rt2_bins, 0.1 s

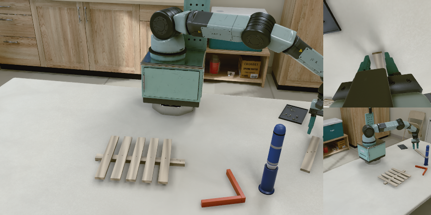R 171 585 31, 16 -7 -99, 38 92 0, 44. Camera 1276 149 682, -87 -14 -47, -16 99 1

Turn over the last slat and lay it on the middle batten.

0 128 128 125 128 128 128 136
